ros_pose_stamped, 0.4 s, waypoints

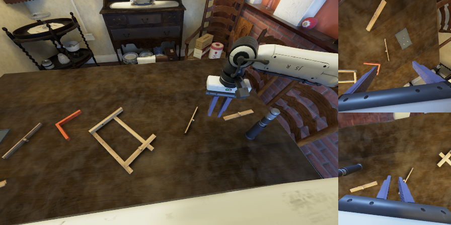R 440 -239 168, 0 0 -100, 29 96 0, 28. L 445 686 290, 42 3 -90, 37 91 21, 128. Base. Head -7 53. Camera 144 -9 593, 60 -8 -79, -13 -99 0
right_pose: {position: {x: 0.4400, y: -0.2388, z: 0.1676}, orientation: {x: 0.145, y: 0.990, z: 0.000, w: 0.002}}
right_gripper: {position: 0.0277}
left_pose: {position: {x: 0.4449, y: 0.6864, z: 0.2900}, orientation: {x: 0.207, y: 0.954, z: 0.063, w: 0.209}}
left_gripper: {position: 0.1280}
base: {forward: 0.0000, left: 0.0000, turn_left: 0.000}
head: {pan: -0.127, tilt: 0.919}

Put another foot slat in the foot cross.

right_pose: {position: {x: 0.4398, y: -0.2393, z: 0.1673}, orientation: {x: 0.144, y: 0.990, z: -0.001, w: 0.001}}
left_pose: {position: {x: 0.4521, y: 0.6872, z: 0.2808}, orientation: {x: 0.228, y: 0.948, z: 0.067, w: 0.211}}
